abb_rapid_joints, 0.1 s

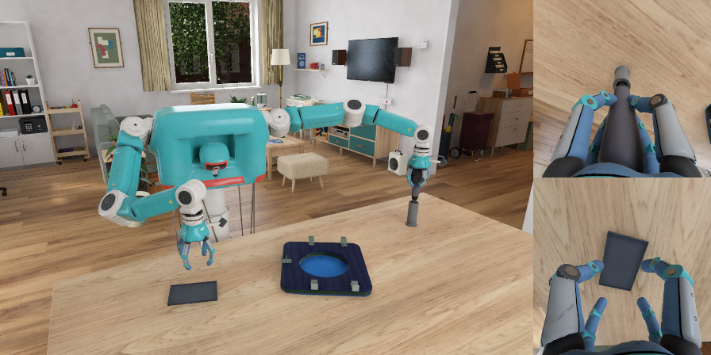R joints 47 21 -38 93 48 -111 95, 455 -129 120, 0 -1 -100, 77 -64 0, 69, tips 0 -42 123, 42 0 123, 0 41 123, -41 0 123. L joints 40 97 -73 46 -58 74 -50, 273 804 187, -2 -1 -100, 100 -8 -2, 22, tips 0 17 122, 18 0 122, 0 -18 122, -17 0 122. Torso joints 476. Base. Camera 1447 -210 703, -91 28 -32, 30 95 -2
T_ROB_R: MoveAbsJ [46.9,21.1,-38.4,92.9,47.8,-111.1,95.0], vmax, fine, tool0;
T_ROB_R: g_MoveTo 69.3;
T_ROB_R: Set_thumb [0.0,-41.6,123.2];
T_ROB_R: Set_index [41.9,0.0,122.8];
T_ROB_R: Set_middle [0.0,41.2,123.1];
T_ROB_R: Set_ring [-41.3,0.0,123.2];
T_ROB_L: MoveAbsJ [39.8,97.1,-72.7,45.5,-58.2,73.6,-50.4], vmax, fine, tool0;
T_ROB_L: g_MoveTo 21.6;
T_ROB_L: Set_thumb [0.0,17.3,122.1];
T_ROB_L: Set_index [17.8,0.0,122.3];
T_ROB_L: Set_middle [0.0,-17.7,122.3];
T_ROB_L: Set_ring [-17.2,0.0,122.3];
Set_torso [475.9];
Set_base [0.0,0.0,0.0];

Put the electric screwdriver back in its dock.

T_ROB_R: MoveAbsJ [46.9,21.1,-38.3,93.0,47.8,-111.1,95.0], vmax, fine, tool0;
T_ROB_R: g_MoveTo 69.8;
T_ROB_R: Set_thumb [0.0,-41.2,123.1];
T_ROB_R: Set_index [42.0,0.0,122.7];
T_ROB_R: Set_middle [0.0,41.4,123.1];
T_ROB_R: Set_ring [-41.5,0.0,123.1];
T_ROB_L: MoveAbsJ [38.6,95.9,-72.8,45.0,-57.7,72.1,-50.6], vmax, fine, tool0;
T_ROB_L: g_MoveTo 6.7;
T_ROB_L: Set_thumb [1.0,-13.6,98.1];
T_ROB_L: Set_index [-25.2,-2.0,81.3];
T_ROB_L: Set_middle [3.0,24.4,81.4];
T_ROB_L: Set_ring [23.7,-2.0,84.3];
